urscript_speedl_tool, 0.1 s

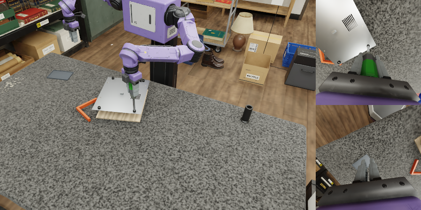R -519 688 1432, 0 100 0, 80 0 -60, 12. L -111 717 937, 1 100 2, 68 0 -73, 33. Base. Camera 919, 1 65 76, 100 -1 0

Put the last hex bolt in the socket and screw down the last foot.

speedl(in_tool([0.000, 0.000, 0.000, 0.00, 0.00, 0.00]), a=5) # right
rq_move(223) # right
speedl(in_tool([0.005, 0.007, 0.007, 0.00, 0.00, 0.00]), a=5) # left
rq_move(192) # left
set_base([0.000, 0.000, 0.00])
